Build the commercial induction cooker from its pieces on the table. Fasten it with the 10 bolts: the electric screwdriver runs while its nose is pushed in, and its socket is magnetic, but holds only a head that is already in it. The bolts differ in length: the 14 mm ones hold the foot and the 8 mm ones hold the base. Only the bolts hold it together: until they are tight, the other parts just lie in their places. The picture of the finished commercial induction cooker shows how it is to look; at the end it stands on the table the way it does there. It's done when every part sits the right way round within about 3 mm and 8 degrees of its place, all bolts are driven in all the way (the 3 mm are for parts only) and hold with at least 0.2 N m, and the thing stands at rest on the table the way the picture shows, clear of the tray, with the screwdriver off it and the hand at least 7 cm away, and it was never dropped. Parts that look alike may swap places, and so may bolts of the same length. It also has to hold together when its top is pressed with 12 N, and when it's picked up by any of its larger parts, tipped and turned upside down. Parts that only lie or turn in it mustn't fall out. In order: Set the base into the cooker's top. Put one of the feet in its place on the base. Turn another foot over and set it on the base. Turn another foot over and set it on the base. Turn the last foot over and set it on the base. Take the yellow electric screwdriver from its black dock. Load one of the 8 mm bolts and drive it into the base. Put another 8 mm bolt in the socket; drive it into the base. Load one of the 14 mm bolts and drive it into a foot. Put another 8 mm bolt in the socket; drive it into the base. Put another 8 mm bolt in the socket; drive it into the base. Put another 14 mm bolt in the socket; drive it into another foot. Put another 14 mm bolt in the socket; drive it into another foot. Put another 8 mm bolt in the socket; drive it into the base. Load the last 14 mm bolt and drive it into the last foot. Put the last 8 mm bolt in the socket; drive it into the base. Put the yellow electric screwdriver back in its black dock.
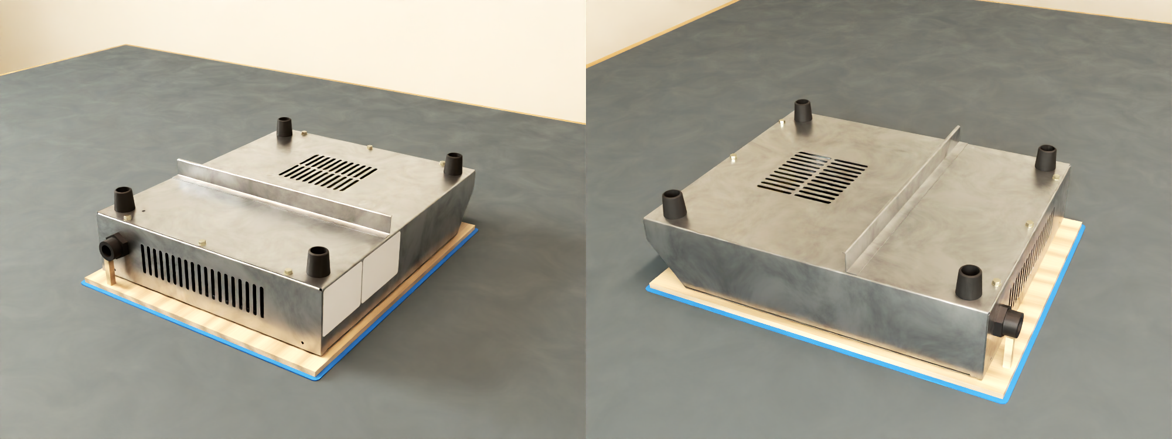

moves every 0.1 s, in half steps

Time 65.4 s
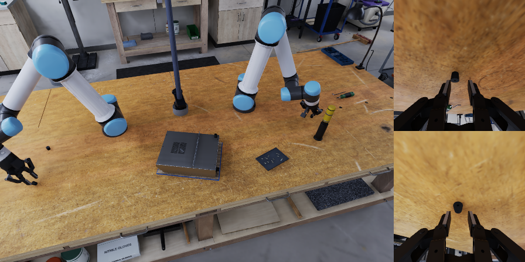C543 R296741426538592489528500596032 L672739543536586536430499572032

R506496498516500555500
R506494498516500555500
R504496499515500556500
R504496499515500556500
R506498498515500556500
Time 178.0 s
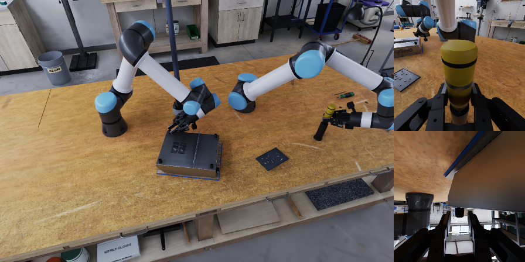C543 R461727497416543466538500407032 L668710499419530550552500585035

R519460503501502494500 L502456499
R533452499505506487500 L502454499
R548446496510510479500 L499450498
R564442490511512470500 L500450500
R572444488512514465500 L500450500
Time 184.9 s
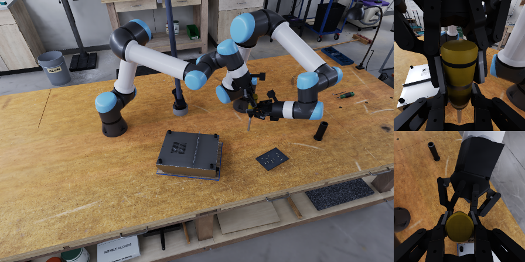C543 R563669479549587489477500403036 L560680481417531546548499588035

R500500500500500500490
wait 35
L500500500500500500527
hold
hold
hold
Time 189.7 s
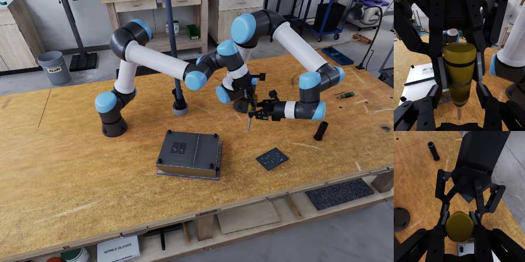C543 R564669479549587489477500403036 L563679479417531546548499588062

L538486481
L543484477
L540484480
L529490485
L516496491
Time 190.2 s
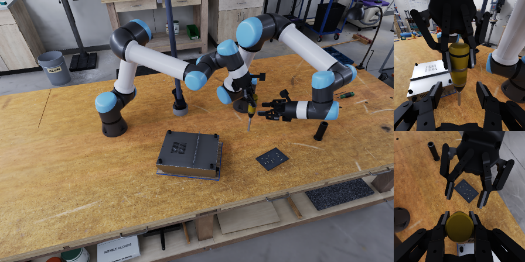C543 R564669479549587489477500403036 L572676474417531546548499588062

L507498495
hold
hold
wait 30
R499496498
R495496493500498500500 L504500499
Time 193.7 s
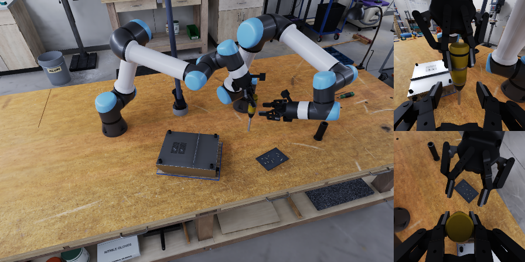C543 R563669479549587489477500403036 L573675474417531546548499588062

R484492477500494500500 L511500495499500498500
R472490456500488500500 L518504490497500495500
R461484434500484500500 L524516486494500487500
R452480421500480503500 L532532483490500478500
R448478415500478503500 L535554480483500468500
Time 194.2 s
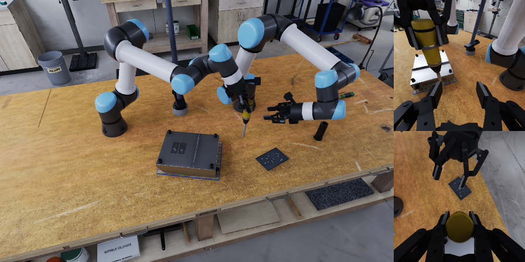C543 R554666463549587495491499400036 L580681470421543544548499588062

R448478415501478502500 L536572478477500457460
R457482428501482502500 L537582476474500452460
R469486446498486501500 L539584475472500449460
R484492470498492501500 L539584475473500448500
R491496487 L539584475472500446500
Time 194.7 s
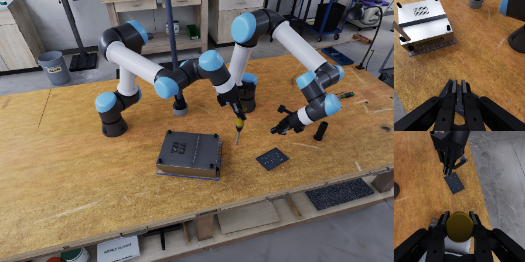C543 R545662449549587502505499400036 L590703463449581529548498588009

L539584475471500447500
R499498498 L537582476471500447500
L538582478472500446500
R500498500 L536576478473500451500
L529560482477500460500
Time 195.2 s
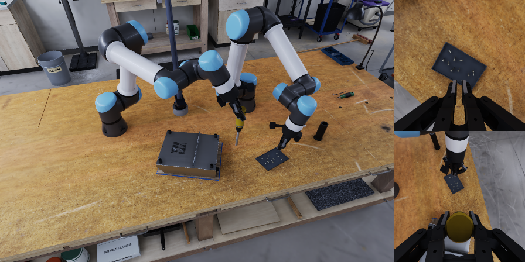C543 R544662448548587501504499400036 L600725457489599508548499588009

L521544488484500470500
L511524492490500482500
L505512497493500490500
L502504499497500495500
hold
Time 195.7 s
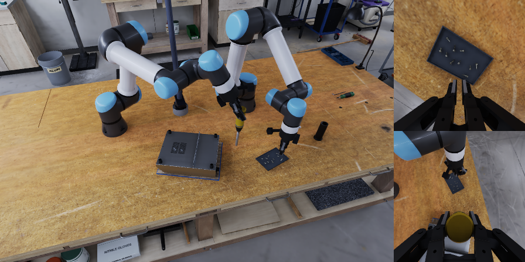C543 R544662448548587501504499400036 L603730456500600501547499588009

hold
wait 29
L498500501500498500500
L492502503499492498500
L482504503498482494500
L472510505499470491500
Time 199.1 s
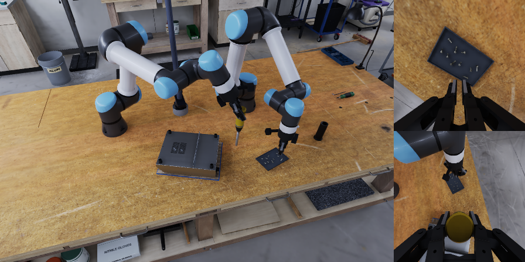C543 R544662448548587501504499400036 L601730456503600500541499591009

L460514509496458488500
L454516510497452485500
L448516509497450485500
L452516509497452485500
L457520508500456486500
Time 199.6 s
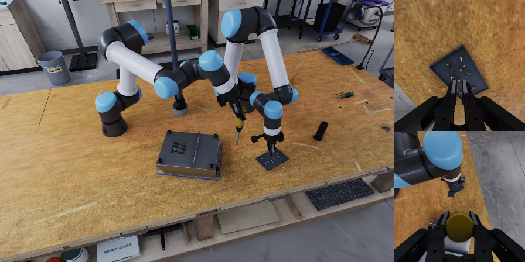C543 R545662448548588501504499400036 L589734459516599501498499600009

L467520506500466490500
L481520504501480494500
L491514504500490497500
L497508502
hold
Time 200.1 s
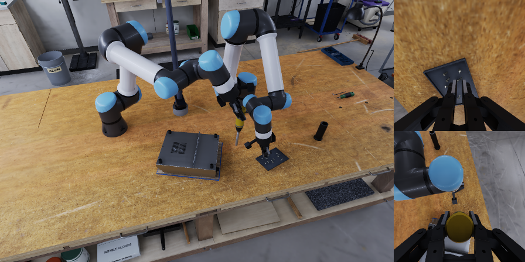C543 R544662448548587501504499400036 L584739460521598505480499598009

hold
hold
L500500500
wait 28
L500502500
L500504500
L500510500
L500512500
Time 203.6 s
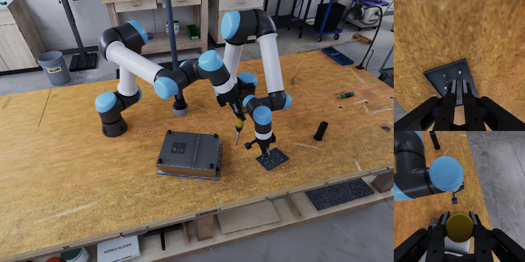C543 R544662448548587501504499400036 L584740460521598505480499598009

L500514500
L501514502
L501514502
L500510500
L500508500
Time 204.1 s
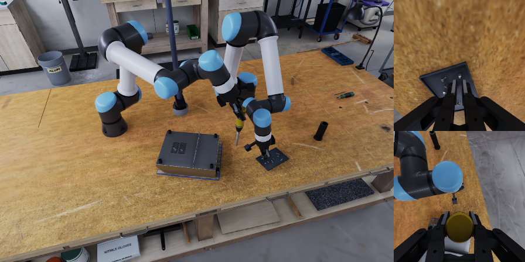C543 R544662448548587501504499400036 L584743460521598505480499598009

L500506500
L500506500
L500506500
L500506500
L500504500
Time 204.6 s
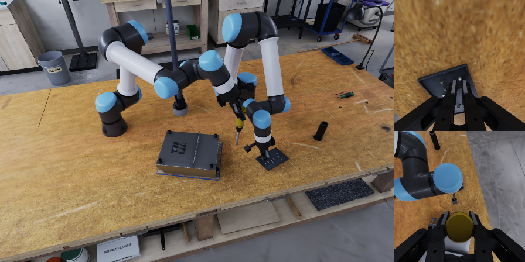C543 R544662448548587501504499400036 L584745460521598505480499598009

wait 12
L500500500
hold
hold
hold
L498502501
hold
hold
hold
L500502500
hold
L500502500500500500491
hold
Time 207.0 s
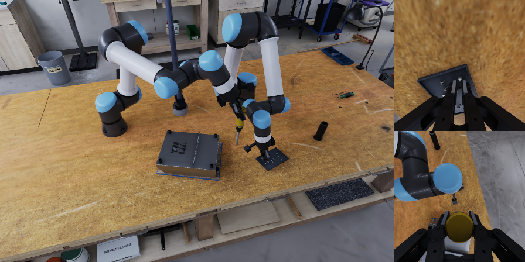C543 R544662448548587501504499400036 L584745460521598505480500598002

hold
hold
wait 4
L500500500500500500508
L500498500
hold
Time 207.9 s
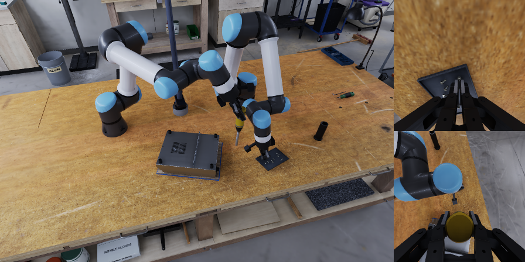C543 R544662448548587501504499400036 L584745460521598505480500598002

L500498500
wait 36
R500500500
R500502500 L500498500
R500512500 L497490500501500502500
R500522500 L496480498501502504500
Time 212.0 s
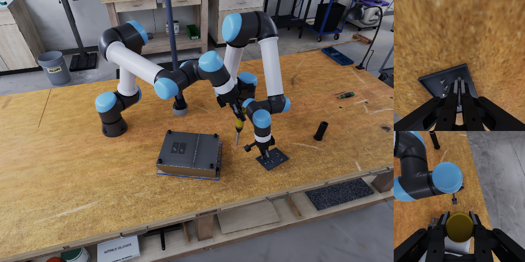C543 R545664448548587501504499400036 L583744460521598505480499598003

R499526498 L491466494499506513500
R497524500 L484452491496512522500
R498514501 L479442488496518532500
R500506500 L472440485497522541500
L467442484499524547500
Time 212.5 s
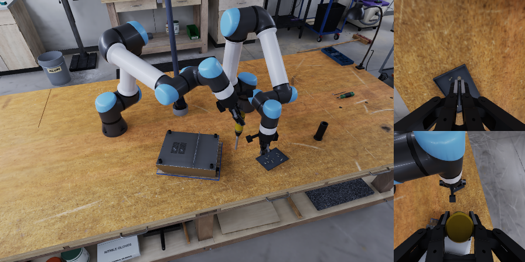C543 R544669448548587501504499400036 L578731457498600501494499600003

L465446481501524550500
L465452481502526552500
L466458482504526551500
L467464484507526551500
L467472484509526552500
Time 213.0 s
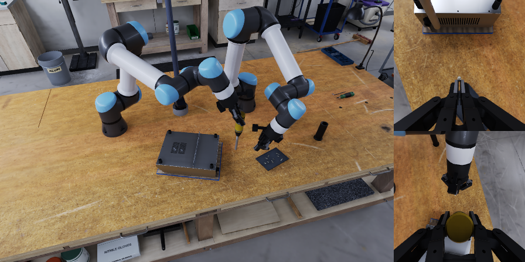C543 R544669448548587501504499400036 L569719453456589510519498598003

L469478483513526550500
L467484484514526549500
L467490484517526549500
L468496486519526548500
L468504486523526547500
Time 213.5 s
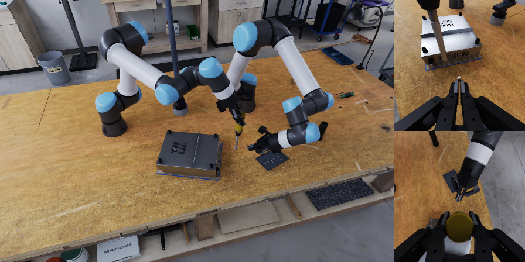C543 R544669448548588501504499400036 L560715449428560534542499591003

L470510485525526546500
L470518485526526545500
L468522486528526544500
L469528487529526541500
L469530490528524537500
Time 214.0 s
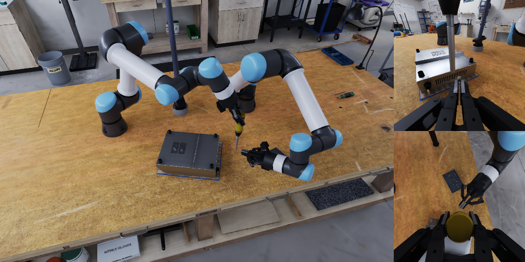C543 R544669448548588501504499400036 L551719445424519562563499578003

L471524501524518527500
L471518508517512520500
L476510512510506510500
L482506513
L490502510501500502500
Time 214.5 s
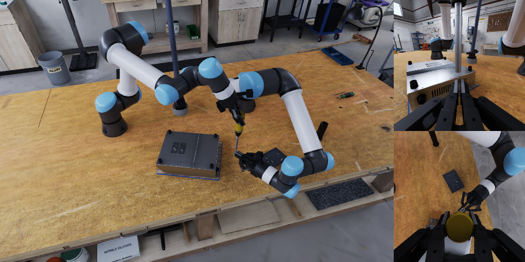C543 R544669448548587501504499400036 L545722447429499570570499571003

L493500505
hold
hold
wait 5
L500498500
hold
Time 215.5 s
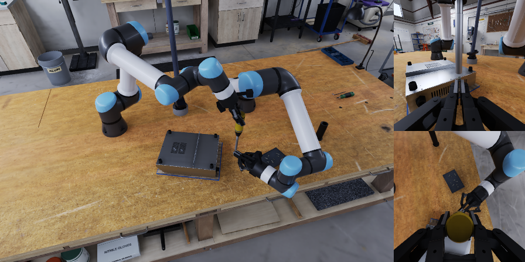C543 R544669448548587501504499400036 L544722447429499570570500571003

hold
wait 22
R498500501
R497504500
R497506500
R497508500
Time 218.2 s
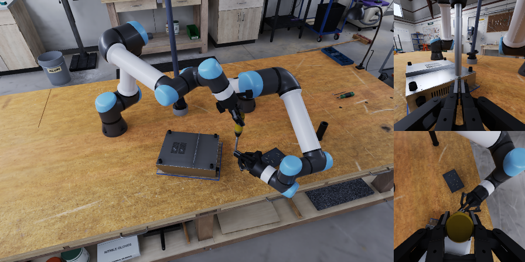C543 R544670448548587501504499400036 L544722447429499570570500571003

R496508501
hold
R498502501 L500502500
R500502503
R498502501 L500500500
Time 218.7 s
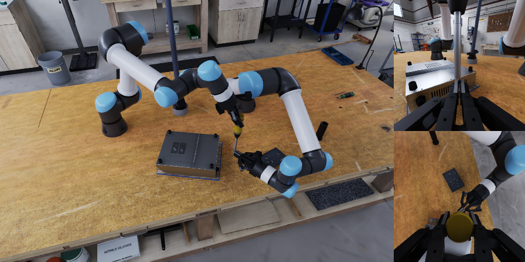C543 R544672449548587501504499400036 L544723447429499570570500571003

R498502501
hold
R498500501
R498502501
L500498500500500500497
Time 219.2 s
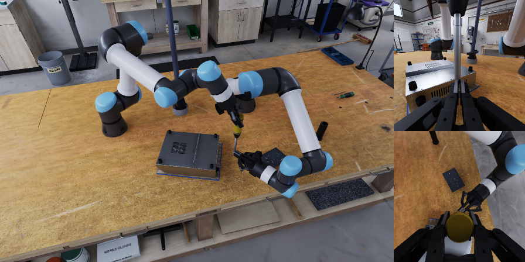C543 R543673449549587501504499400036 L544723447429499570570500571003

hold
hold
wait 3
L500500500
hold
hold
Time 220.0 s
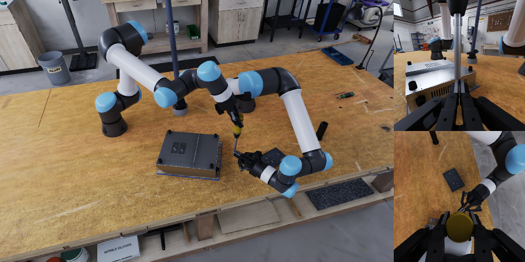C543 R543673449549587501504499400036 L544723447429499570570500571002

hold
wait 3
R502498503
R503500505
R502502503
R500504500
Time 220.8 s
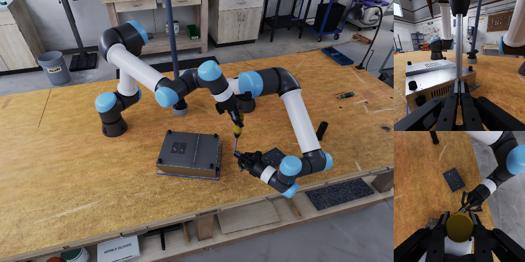C543 R544673449548588501504499400036 L544723447429499570570500571002

R500508500
R500510500
hold
R502506499
hold
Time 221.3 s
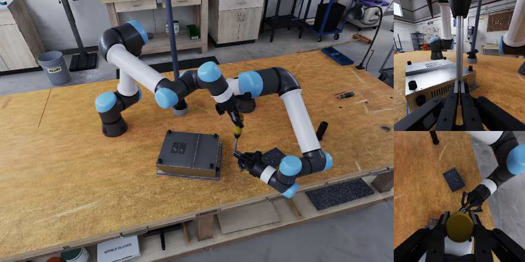C543 R544674449549587501504499400036 L544723447429500570570500571002

R502502499
R500496500
R500496500
hold
R500498500
hold
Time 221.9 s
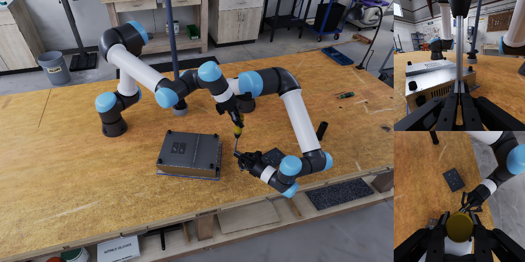C543 R544673449549587501504499400036 L544723447429499570570500571001

hold
hold
hold
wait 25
L500500500500500500503
hold
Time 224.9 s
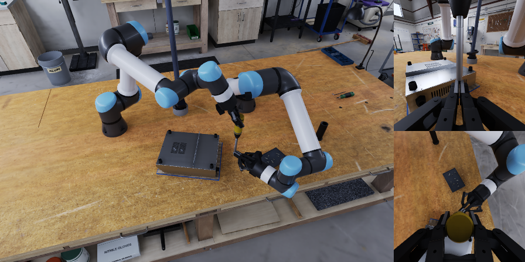C543 R544673449549587501504499400036 L544723447429499570570500571009

hold
hold
hold
L502500499
R498494501 L503500498
R496488501 L508502494499502498500
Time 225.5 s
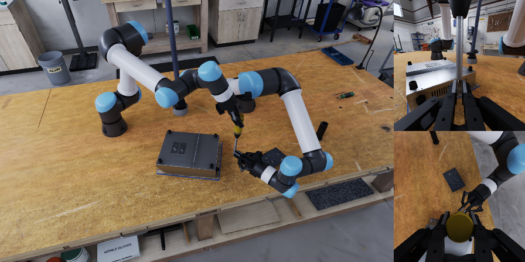C543 R544673449548587501504499400036 L545723447429499570570500571008

R490480500 L515504490498502497500
R472480498 L522506490493506493500
R450482498 L530508494486512488500
R426490498 L534510503476518480500
R408500498 L535512512467524474500
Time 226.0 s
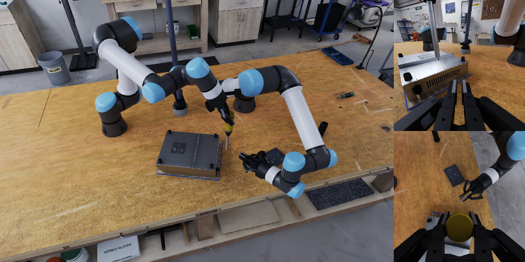C543 R531669449549587501504499400036 L552725446438517576577500563008

R397506499 L536510516462528470500
R394506498 L536510516461530471500
R397506499 L534510518457530474500
R397508499 L535510519456530475503
R393508497 L535508519452530477500
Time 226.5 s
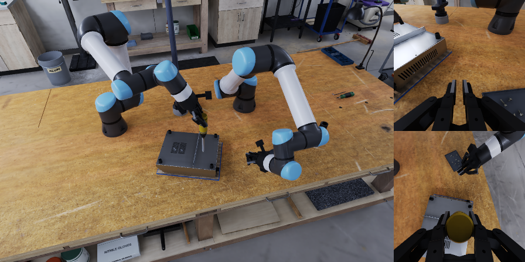C543 R502672449549587501504499400036 L562728451467558575591500540011

R394506496 L536510516452530480500
R393506497 L536508516450530481500
R394506498 L537510518450530484500
R393506497 L536508516449532487500
R393508497 L536508516450530488500
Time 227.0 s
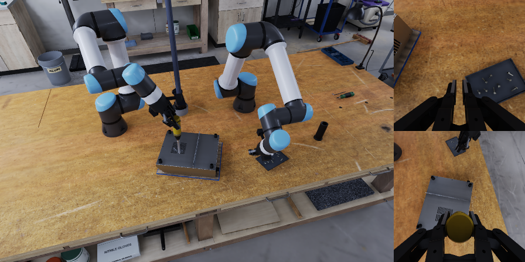C543 R473674449549587501504499400036 L572731455493588547599501514011

R394508498 L534506518448530492500
R400508499 L533508516448530495500
R420514500 L533508516448530499500
R438520499 L533506516450528501500
R462522497 L533506516449528504500
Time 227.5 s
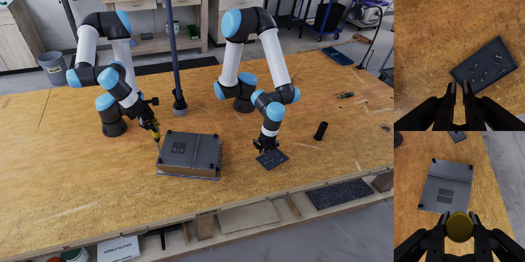C543 R451678449549587501504499400036 L581733459500600504599501487011

R483520500 L531508517450530506500
R494514499 L531508517450530508500
R499506498 L530506515452528512500
L528508515458526513500
L524512513465522512500
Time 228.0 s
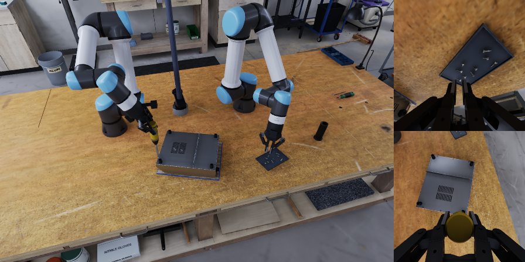C543 R450681449549587501504499400036 L589735463485592464592500462011

L516516509474516511500
L509516506483510507500
L504512502
hold
L500504500
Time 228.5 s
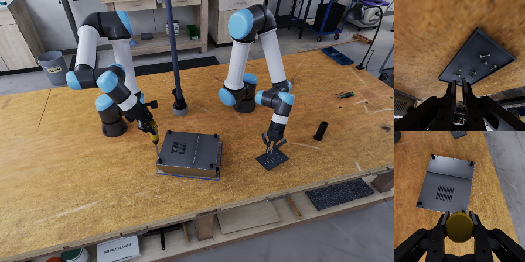C543 R450681449548587501504499400036 L591738464478587456590500456011

L500502500
hold
hold
hold
hold
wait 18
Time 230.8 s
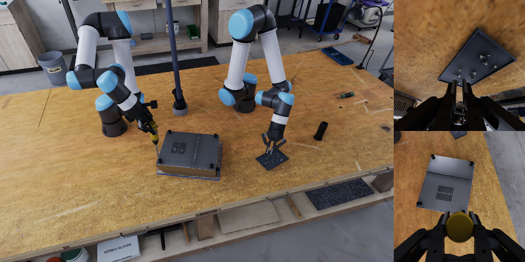C543 R450681449548587501504499400036 L591738464478587456590500456011

hold
hold
hold
hold
hold
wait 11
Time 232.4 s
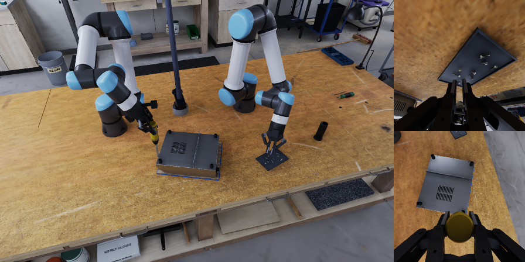C543 R450681449548587501504499400036 L591738464478587456590500456011

hold
hold
hold
hold
hold
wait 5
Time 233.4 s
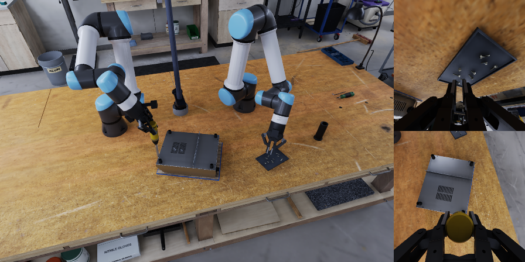C543 R450681449548587501504499400036 L591738464478587456590500456011

hold
hold
hold
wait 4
L502500499502500499500
L502498499509502496500
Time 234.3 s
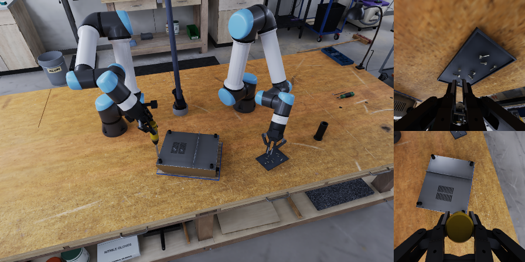C543 R450681449548587501504499400036 L591738464479588457590500456011

L499498498517502493500
L498498497522502490500
L499500496525502487500
L499500496521502488500
L499502498516502491500
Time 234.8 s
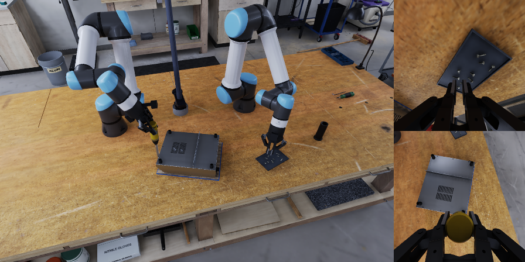C543 R450681449548588501504499400036 L591738463487596475589500454011

hold
L500502500
hold
hold
hold
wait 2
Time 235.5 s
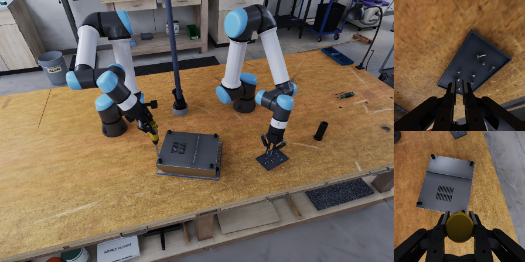C543 R450681449548587501504499400036 L591738463488597477589500454011

hold
hold
hold
hold
hold
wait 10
